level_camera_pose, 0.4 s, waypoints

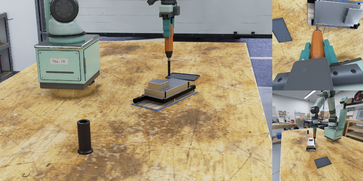R 131 312 1805, 0 100 0, -40 0 -91, 32. Camera 570, -1 30 95, 100 2 0
R533578701500600500460500409032

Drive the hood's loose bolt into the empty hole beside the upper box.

R532584702501600499465500406000
